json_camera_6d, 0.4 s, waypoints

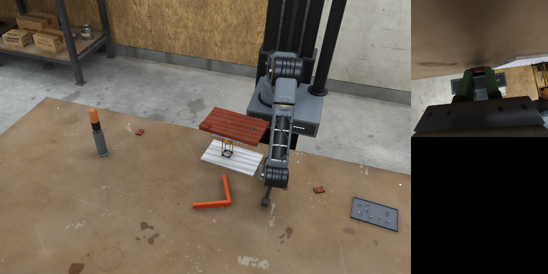R 242 132 1310, 10 3 99, -99 -9 10, 23. Base. Camera 979, 0 -76 -65
{"arm": {"position": [0.242, 0.132, 1.310], "rotation": [-0.095, 0.995, -0.024, -0.990, -0.092, 0.104], "gripper": 0.023}, "base": [0.000, 0.000, 0.000]}

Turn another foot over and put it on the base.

{"arm": {"position": [0.245, 0.125, 1.287], "rotation": [-0.236, 0.964, -0.122, -0.970, -0.225, 0.095], "gripper": 0.000}, "base": [0.000, 0.000, 0.000]}
